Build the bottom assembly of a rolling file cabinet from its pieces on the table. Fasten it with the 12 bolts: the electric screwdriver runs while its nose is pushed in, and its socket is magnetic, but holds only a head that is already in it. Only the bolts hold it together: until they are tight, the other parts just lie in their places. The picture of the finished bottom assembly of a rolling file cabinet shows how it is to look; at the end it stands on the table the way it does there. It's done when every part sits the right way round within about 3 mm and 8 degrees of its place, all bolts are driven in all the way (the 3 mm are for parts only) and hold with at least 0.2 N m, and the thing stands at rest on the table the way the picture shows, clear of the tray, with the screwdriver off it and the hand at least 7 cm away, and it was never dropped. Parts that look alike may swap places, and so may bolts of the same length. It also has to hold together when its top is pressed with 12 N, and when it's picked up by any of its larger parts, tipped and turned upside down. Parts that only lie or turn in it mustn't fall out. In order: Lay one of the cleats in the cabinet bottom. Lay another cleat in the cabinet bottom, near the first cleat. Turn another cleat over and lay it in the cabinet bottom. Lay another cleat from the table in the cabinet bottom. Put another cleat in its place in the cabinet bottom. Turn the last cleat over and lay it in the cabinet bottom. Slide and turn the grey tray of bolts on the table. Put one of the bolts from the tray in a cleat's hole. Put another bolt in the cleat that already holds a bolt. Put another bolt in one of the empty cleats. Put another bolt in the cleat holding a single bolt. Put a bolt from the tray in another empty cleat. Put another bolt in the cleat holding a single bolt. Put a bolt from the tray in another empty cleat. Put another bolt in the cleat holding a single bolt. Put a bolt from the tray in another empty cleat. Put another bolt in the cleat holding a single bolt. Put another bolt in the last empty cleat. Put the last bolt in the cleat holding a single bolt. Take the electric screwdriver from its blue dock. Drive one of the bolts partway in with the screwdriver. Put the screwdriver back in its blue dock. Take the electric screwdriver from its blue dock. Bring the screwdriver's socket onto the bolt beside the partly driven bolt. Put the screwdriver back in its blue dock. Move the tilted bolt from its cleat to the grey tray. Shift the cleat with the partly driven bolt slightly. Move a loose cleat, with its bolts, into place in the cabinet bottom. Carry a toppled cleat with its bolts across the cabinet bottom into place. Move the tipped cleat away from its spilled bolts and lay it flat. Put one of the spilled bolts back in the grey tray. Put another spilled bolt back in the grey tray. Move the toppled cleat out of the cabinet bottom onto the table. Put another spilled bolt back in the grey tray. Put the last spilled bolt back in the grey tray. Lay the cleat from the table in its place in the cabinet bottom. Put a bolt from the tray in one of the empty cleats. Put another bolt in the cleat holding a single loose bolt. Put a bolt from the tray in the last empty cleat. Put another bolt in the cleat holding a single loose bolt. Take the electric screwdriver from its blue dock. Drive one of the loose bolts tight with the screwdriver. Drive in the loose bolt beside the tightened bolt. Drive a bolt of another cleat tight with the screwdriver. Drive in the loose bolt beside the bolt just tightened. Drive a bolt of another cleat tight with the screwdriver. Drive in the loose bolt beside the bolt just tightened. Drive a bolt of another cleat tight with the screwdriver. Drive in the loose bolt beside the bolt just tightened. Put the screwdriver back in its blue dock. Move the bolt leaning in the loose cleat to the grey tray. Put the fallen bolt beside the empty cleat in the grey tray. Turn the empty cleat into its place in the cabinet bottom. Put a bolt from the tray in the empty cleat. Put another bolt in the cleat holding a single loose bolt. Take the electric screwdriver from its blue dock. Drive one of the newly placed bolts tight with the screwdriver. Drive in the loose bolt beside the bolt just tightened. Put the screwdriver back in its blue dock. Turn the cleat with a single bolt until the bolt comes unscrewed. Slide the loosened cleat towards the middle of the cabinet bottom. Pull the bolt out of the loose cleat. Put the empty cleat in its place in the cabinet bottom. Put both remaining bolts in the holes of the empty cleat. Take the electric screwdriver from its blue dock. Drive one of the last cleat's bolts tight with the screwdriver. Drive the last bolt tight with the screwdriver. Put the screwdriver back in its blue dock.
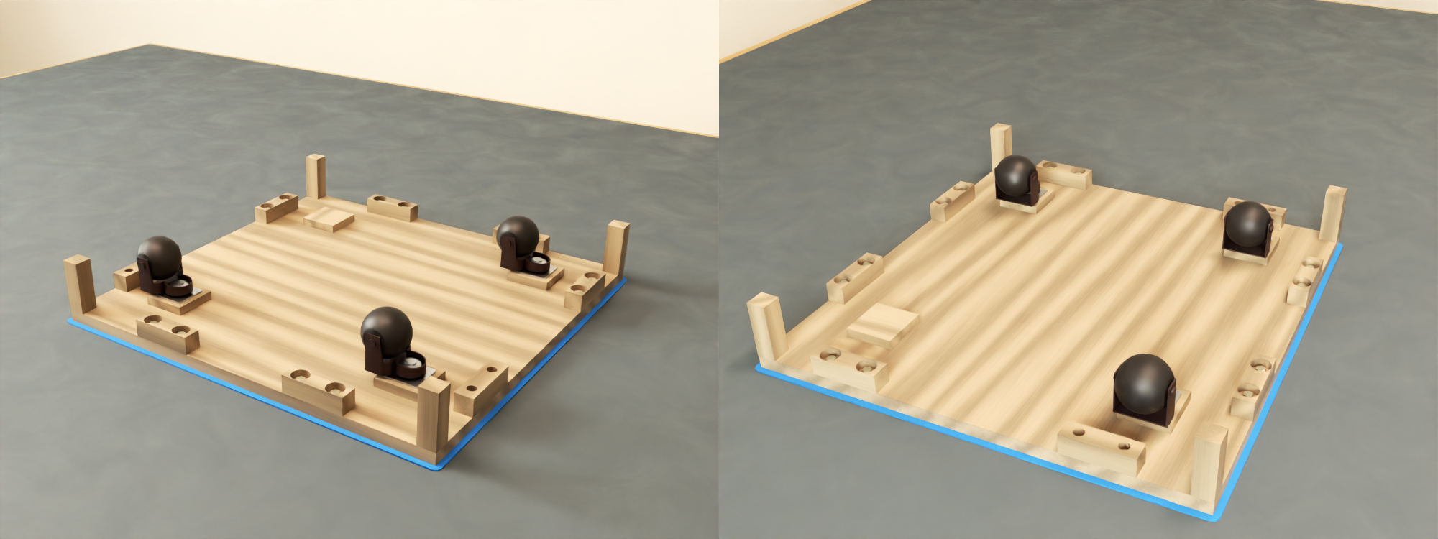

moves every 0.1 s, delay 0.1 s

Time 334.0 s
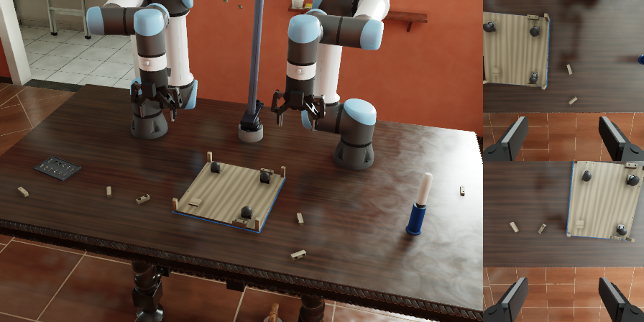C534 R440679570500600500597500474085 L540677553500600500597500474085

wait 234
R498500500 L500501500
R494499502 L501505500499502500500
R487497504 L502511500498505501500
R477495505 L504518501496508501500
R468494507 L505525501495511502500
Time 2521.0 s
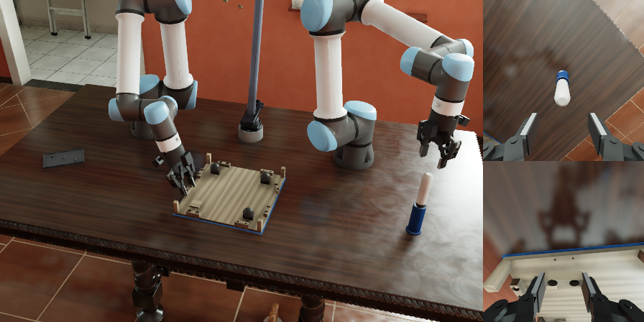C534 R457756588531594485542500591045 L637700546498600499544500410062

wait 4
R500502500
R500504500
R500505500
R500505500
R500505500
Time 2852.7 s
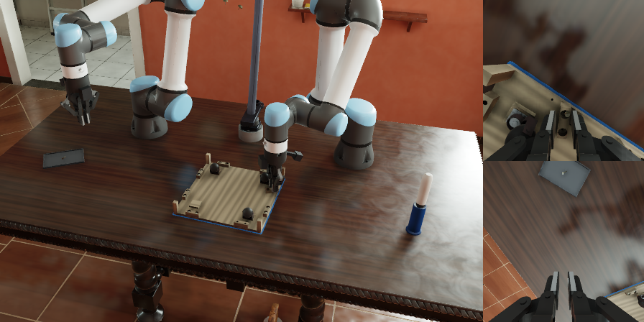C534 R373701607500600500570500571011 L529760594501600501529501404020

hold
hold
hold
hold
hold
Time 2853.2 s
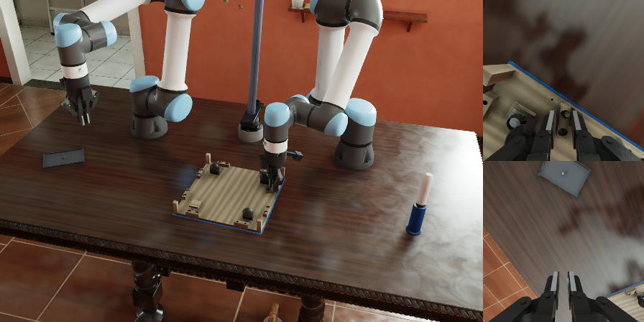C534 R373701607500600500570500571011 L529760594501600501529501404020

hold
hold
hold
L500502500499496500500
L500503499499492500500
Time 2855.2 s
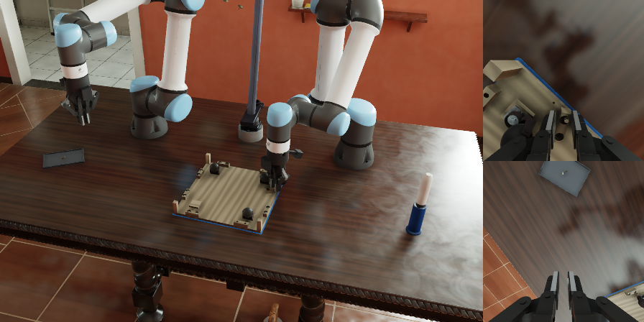C534 R373701607500600500570500571011 L531760595500600502545501411020

hold
hold
hold
hold
hold
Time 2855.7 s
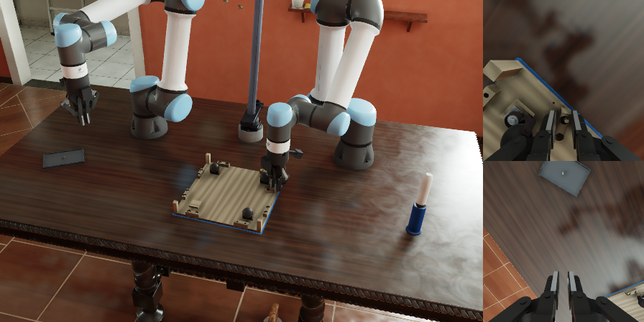C534 R373701607500600500570500571011 L531760595500600502545501411020

hold
hold
hold
hold
hold
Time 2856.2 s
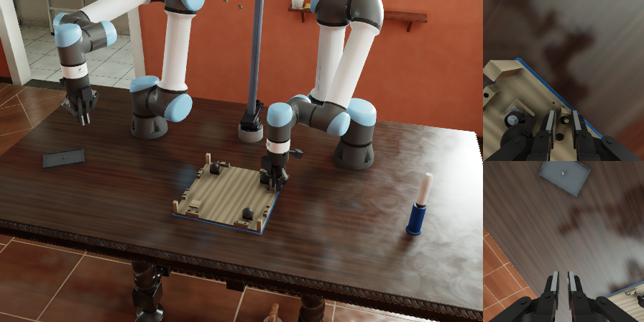C534 R373701607500600500570500571011 L531760595500600502545501411020

hold
hold
hold
hold
hold
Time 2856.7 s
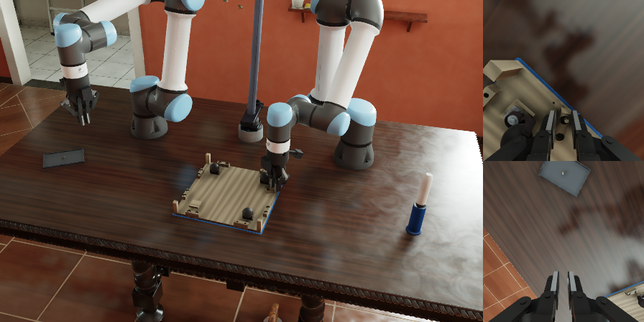C534 R373701607500600500570500571011 L531760595500600502545501411020

hold
hold
hold
hold
hold
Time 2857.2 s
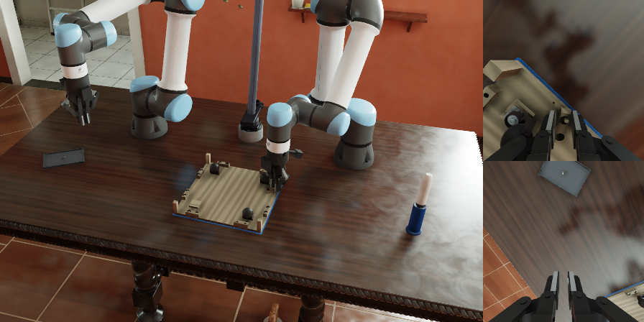C534 R373701607500600500570500571011 L531760595500600502545501411020

hold
hold
hold
hold
hold
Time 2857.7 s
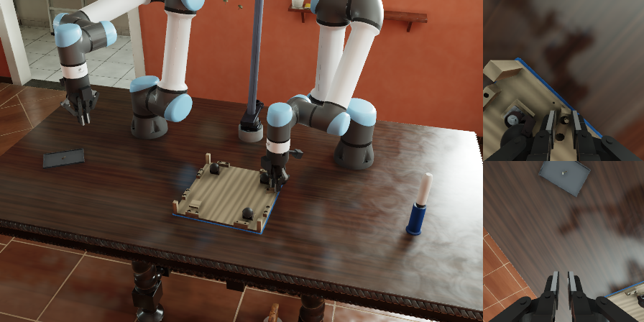C534 R373701607500600500570500571011 L531760595500600502545501411020

hold
hold
hold
hold
hold
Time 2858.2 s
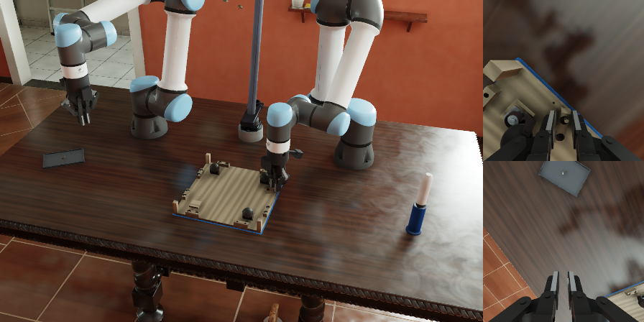C534 R373701607500600500570500571011 L531760595500600502545501411020

hold
hold
hold
hold
hold
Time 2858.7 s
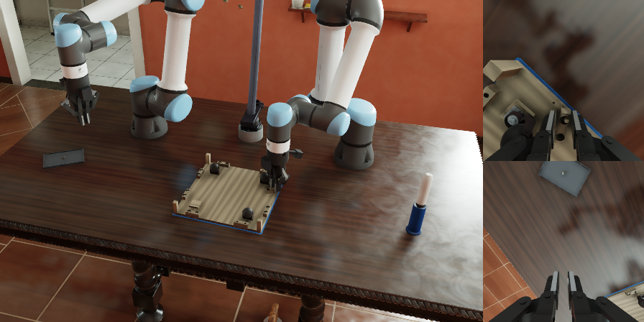C534 R373701607500600500570500571011 L531760595500600502545501411020

hold
hold
hold
hold
hold
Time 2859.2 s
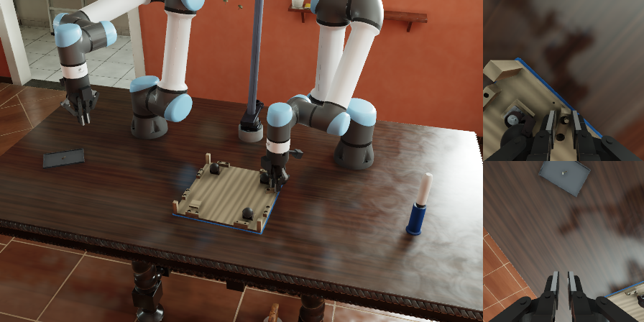C534 R373701607500600500570500571011 L531760595500600502545501411020

hold
hold
hold
hold
hold
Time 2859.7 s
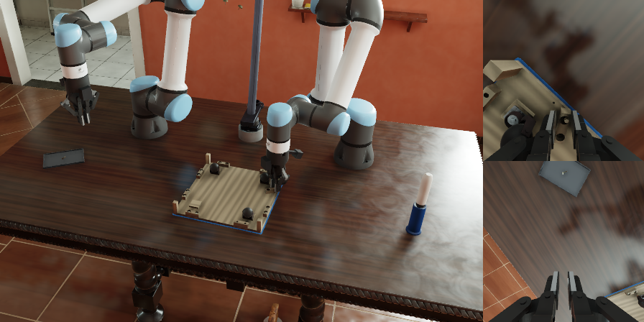C534 R373701607500600500570500571011 L531760595500600502545501411020

hold
hold
L499500500500501500500
L497501499499503500500
L495502499499505499500
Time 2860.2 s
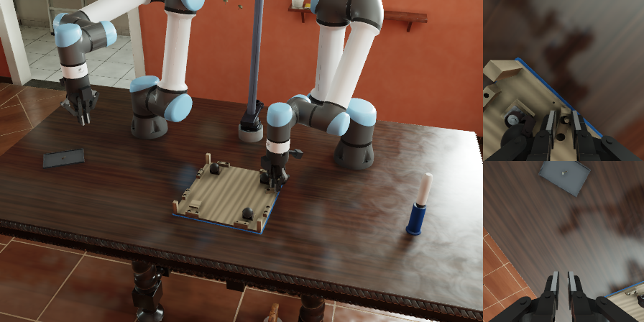C534 R373701607500600500570500571011 L531760595500600501543501410020

L494502499499506499500
L494503499499504500500
hold
L496503500498497500500
L496503500498494499500
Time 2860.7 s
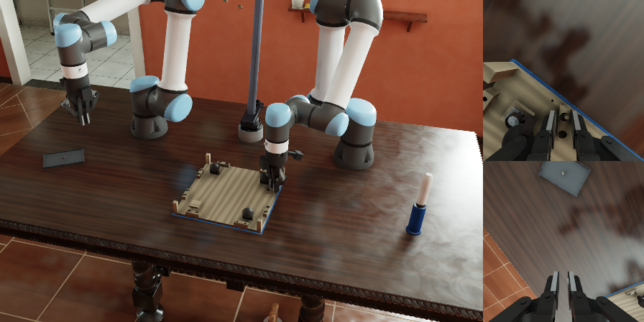C534 R373701607500600500570500571011 L530760594500600501537501407019

L496503500499491499500
L496503499499489500500
L495503498498488500500
L494503498498485499500
L493503497499483499500
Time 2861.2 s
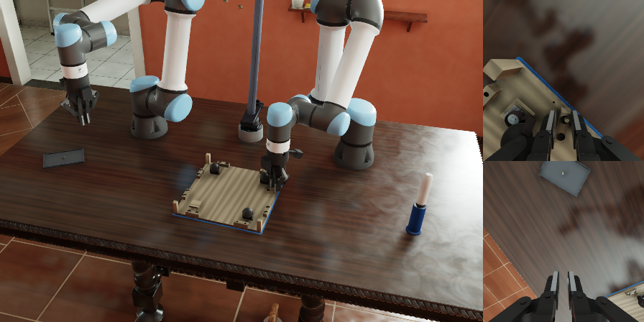C534 R373701607500600500570500571011 L531760595500600501550501413020

L492503496499484499500
L491503495498485498500
L491503494498484498500
L491503494498484498500
L494504495498485498500
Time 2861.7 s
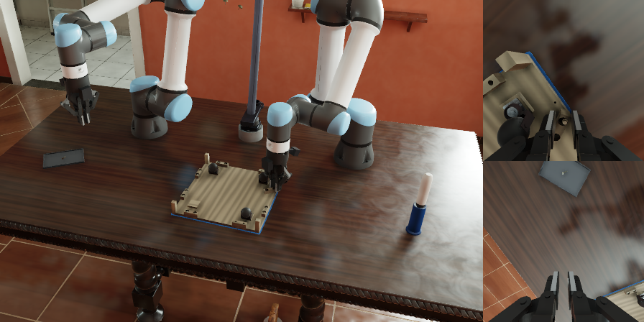C534 R373701607500600500570500571011 L531759595499600503565502424020

L493505494497485498500
L493505493497485497500
L493505492497485497500
L494506492496485496500
L496505493496486497500
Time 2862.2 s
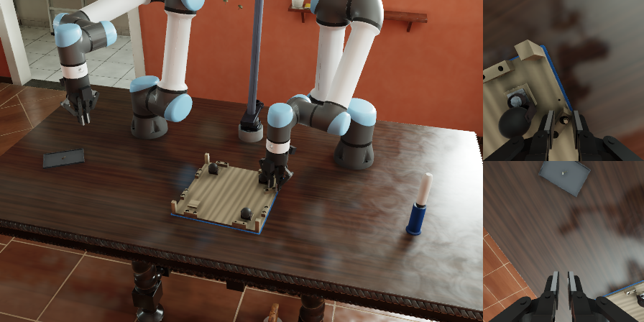C534 R373701607500600500570500571011 L530759595499600504578503437024

L498505494496487497500
L499503494496488498500
L500502493497488498500
L500502493497488499491
L500502493497488499500
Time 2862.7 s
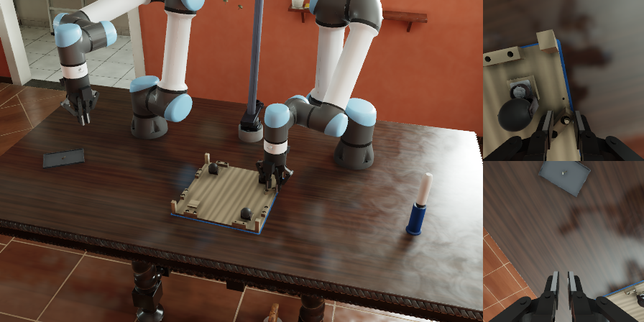C534 R373701607500600500570500571011 L529760594500600502588501453026

L500502493498488499500
L500502493498488499500
L501502493498488500500
L501502492498488500500
L501502492498488499500
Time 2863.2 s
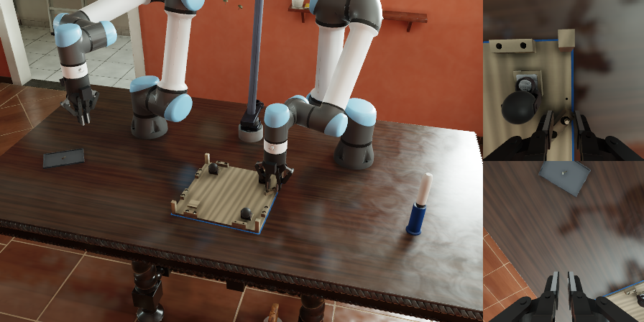C534 R373701607500600500570500571011 L529760594500600503595501469026

L501502492497488499500
L502502492497488499500
L502502492497488499500
L502502492498488498500
L503502493498488499500
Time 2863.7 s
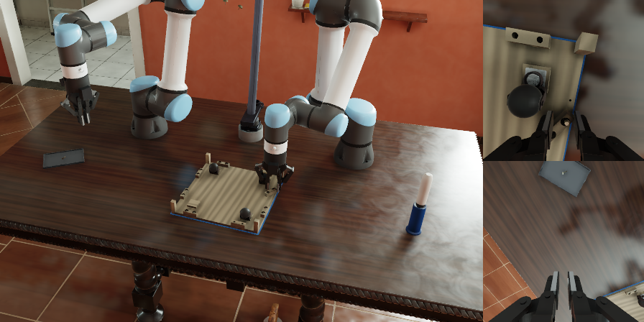C534 R373701607500600500570500571011 L529760594500600503599500486026

L503502493498488499500
L503502492498488498500
L504502492498488498500
L504502493498488498500
L504502494498488498500
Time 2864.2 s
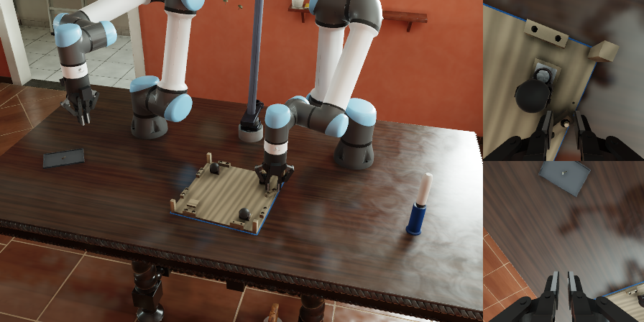C534 R373701607500600500570500571011 L529760594499600502600501503027

L504502493498488498500
L505502493498488498500
L505502494499488498500
L505502495499488498500
L505502495499488497500
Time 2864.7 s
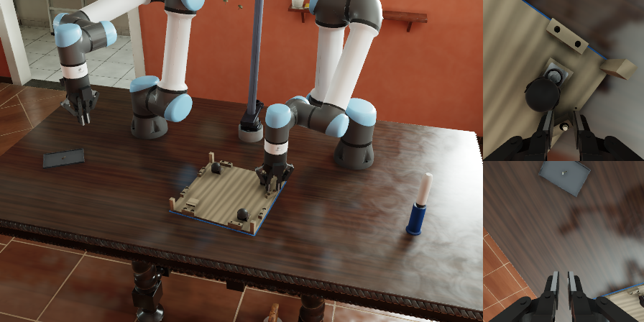C534 R373701607500600500570500571011 L529760593499600502598501521021

L505502494499488497500
L506502494499489497500
L507502494498491498500
hold
L505502496499497497503
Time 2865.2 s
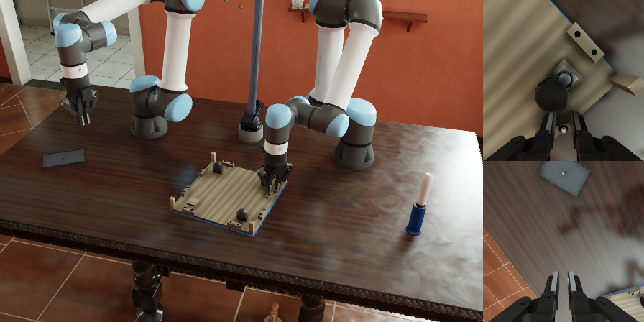C534 R373701607500600500570500571011 L529760593498600502594501534020

L505502496499498497500
hold
L504502495498499498495
hold
hold
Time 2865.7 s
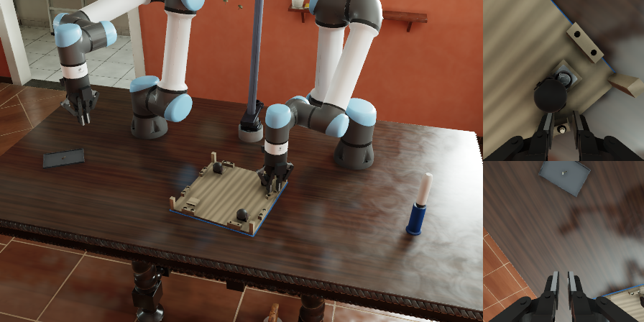C534 R373701607500600500570500571011 L529760593499600502594500535022

hold
hold
hold
hold
hold
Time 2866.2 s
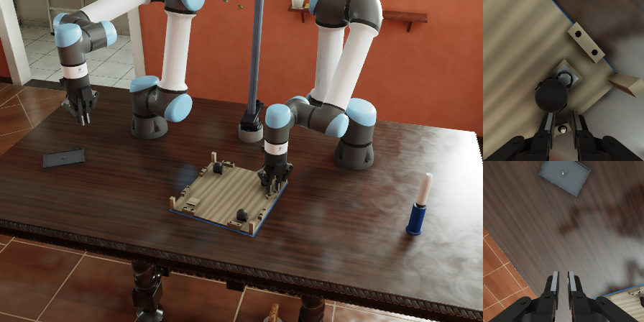C534 R373701607500600500570500571011 L529760593499600502594500535022

hold
hold
hold
hold
hold
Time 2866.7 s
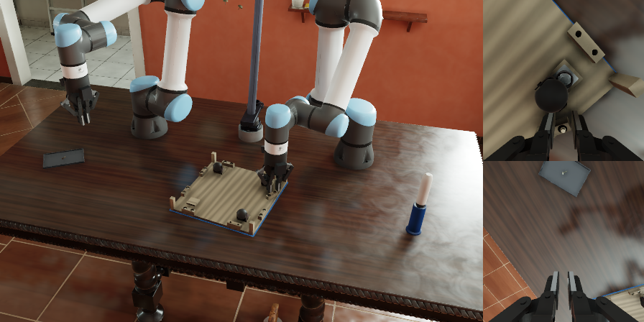C534 R373701607500600500570500571011 L529760593499600502594500535022

hold
hold
hold
hold
hold
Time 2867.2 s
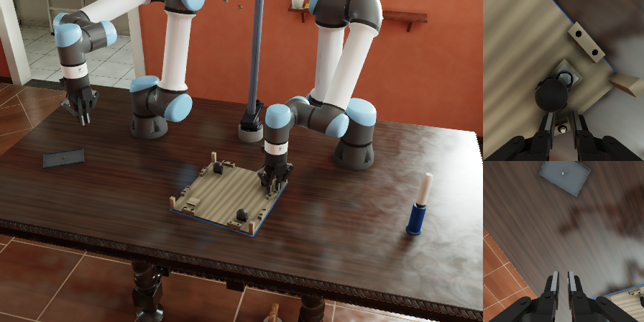C534 R373701607500600500570500571011 L529760593499600502594500535022

hold
hold
hold
hold
hold
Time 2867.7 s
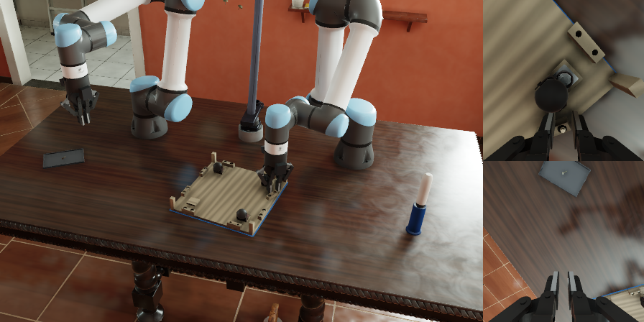C534 R373701607500600500570500571011 L529760593500600501594500535021

hold
hold
hold
hold
L504502497
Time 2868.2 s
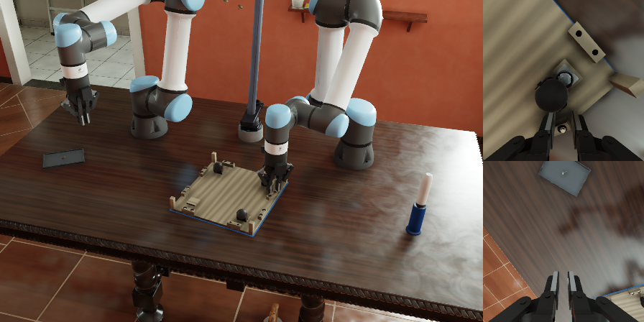C534 R373701607500600500570500571011 L529760592499600501594500535021

hold
hold
hold
hold
hold
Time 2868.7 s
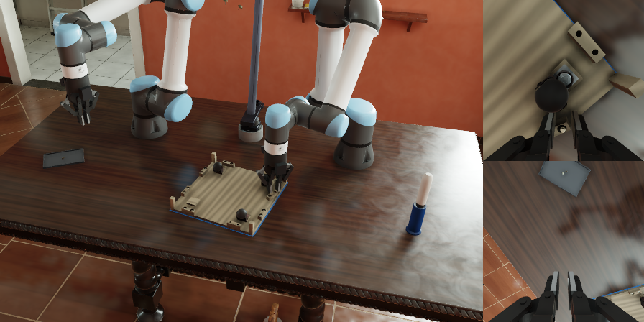C534 R373701607500600500570500571011 L529760592500600501594500535021

hold
hold
hold
hold
hold
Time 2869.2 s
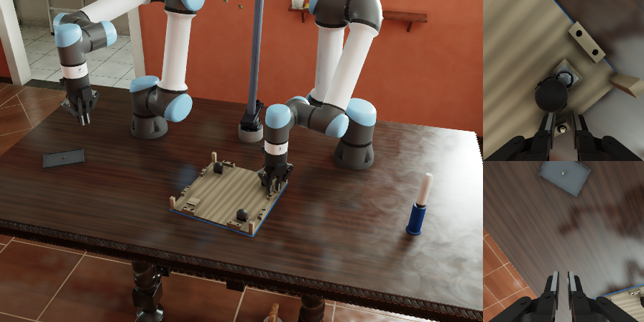C534 R373701607500600500570500571011 L529760592500600501594500535021

hold
hold
hold
hold
hold
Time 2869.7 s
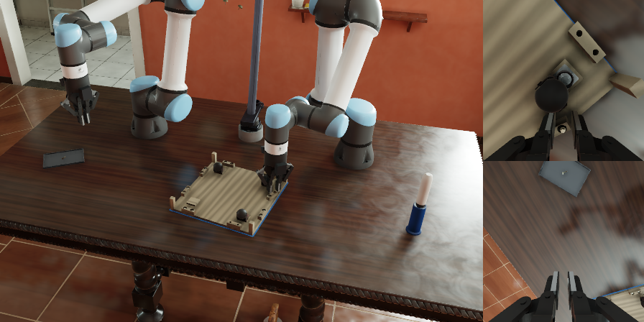C534 R373701607500600500570500571011 L529760592500600501594500535021

hold
hold
hold
hold
hold
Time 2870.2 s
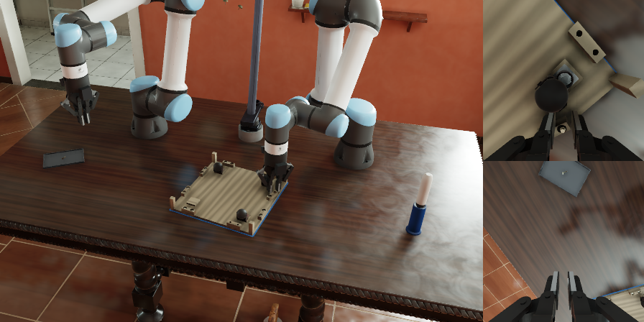C534 R373701607500600500570500571011 L529760592500600501594500535021

hold
hold
hold
hold
hold
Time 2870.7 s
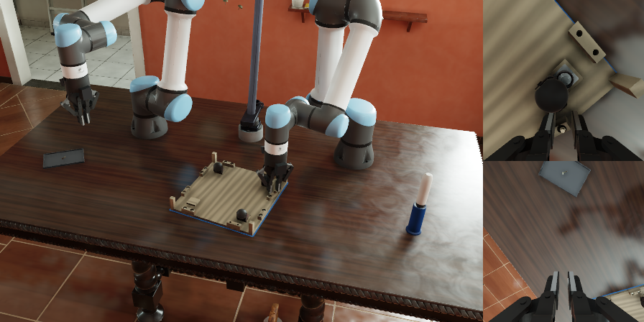C534 R373701607500600500570500571011 L529760592500600501594500535021

hold
hold
hold
L504502497500499499505
L503502498
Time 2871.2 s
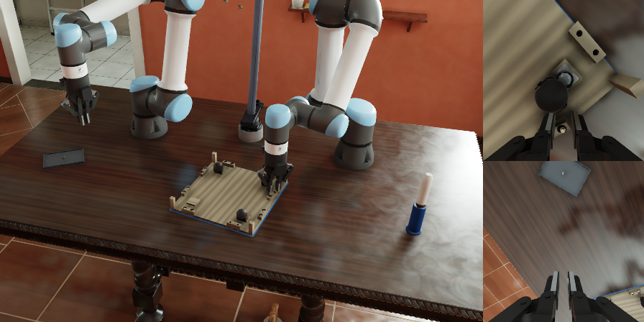C534 R373701607500600500570500571011 L530760592500600502594500535024

L501501499
L499501501
L498501502499499499500
hold
L499500501
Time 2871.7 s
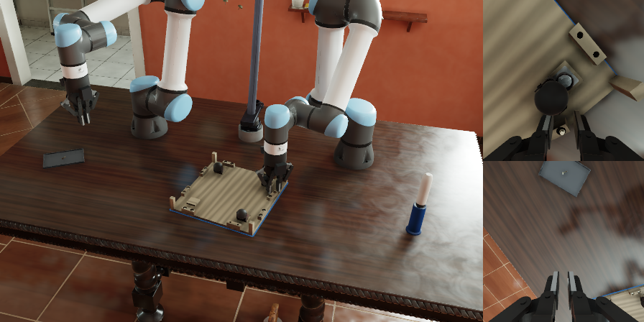C534 R373701607500600500570500571011 L529761593501600501593499536026

hold
hold
hold
hold
hold
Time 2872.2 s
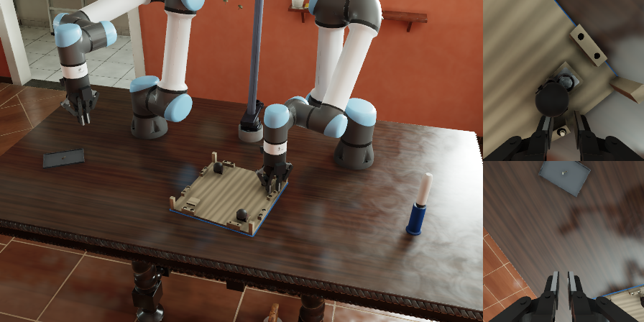C534 R373701607500600500570500571011 L529761593501600501593499536026

hold
hold
hold
L500499500
L500497500
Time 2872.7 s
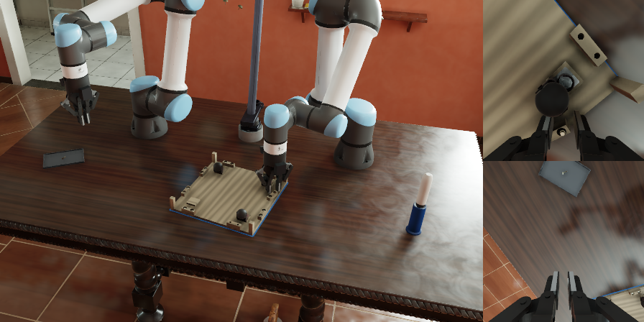C534 R373701607500600500570500571011 L529760593501600501593499536026

L500494500
L500491500
L500490501
L500489501
L501491500
